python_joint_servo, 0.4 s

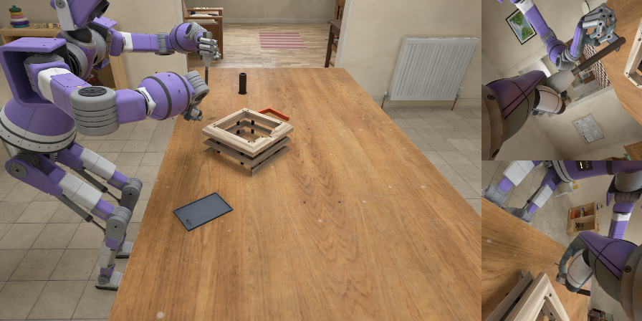R joints 121 52 -94 105 131 -61 -121, 470 -70 141, 37 48 -80, -84 54 -7, 0, tips 18 39 106, 19 52 108, 7 43 70, -10 41 62. L joints 100 51 -58 113 120 -23 -119, 567 14 349, 84 -54 -6, 54 84 -9, 0, tips 35 -64 102, 20 -38 68, 5 -37 67, -9 -33 63. Torso joints 342. Base. Camera 605 -1076 638, 2 83 -56, 100 -2 1
right.servo_j([2.106, 0.911, -1.637, 1.834, 2.279, -1.056, -2.120])
right.gripper.move(0.000)
right.move_thumb(0.018, 0.039, 0.106)
right.move_index(0.019, 0.052, 0.108)
right.move_middle(0.007, 0.043, 0.070)
right.move_ring(-0.010, 0.041, 0.062)
left.servo_j([1.749, 0.896, -1.005, 1.968, 2.089, -0.394, -2.072])
left.gripper.move(0.000)
left.move_thumb(0.035, -0.064, 0.102)
left.move_index(0.020, -0.038, 0.068)
left.move_middle(0.005, -0.037, 0.067)
left.move_ring(-0.009, -0.033, 0.063)
torso.move(0.342)
base.move(0.000, 0.000, 0.000)

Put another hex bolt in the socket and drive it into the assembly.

right.servo_j([2.027, 0.863, -1.707, 2.005, 2.090, -0.553, -1.971])
right.move_thumb(0.018, 0.040, 0.105)
right.move_index(0.019, 0.051, 0.107)
right.move_ring(-0.010, 0.041, 0.063)
left.servo_j([1.478, 0.903, -0.801, 1.937, 2.304, -0.556, -2.388])
left.move_thumb(0.034, -0.065, 0.102)
left.move_index(0.020, -0.045, 0.059)
left.move_middle(0.005, -0.046, 0.058)
left.move_ring(-0.010, -0.043, 0.052)
torso.move(0.344)
